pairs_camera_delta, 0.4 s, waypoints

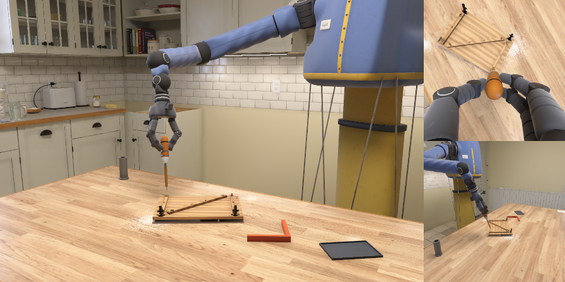R -189 19 1510, 6 98 -18, -89 -3 -45, 18, tips 0 -25 175, 15 19 177, -15 13 176. Base. Camera 523, 0 -98 -19

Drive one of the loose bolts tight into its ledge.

position x=+3 y=+9 z=-11 rotation rx=+3.0 ry=-2.2 rz=+0.6 grip=-14 thumb thumb_x=+0 thumb_y=+20 thumb_z=-8 index index_x=+0 index_y=-24 index_z=-11 middle middle_x=+0 middle_y=-4 middle_z=-1 | base forward=+0 left=+0 turn_left=+0.0
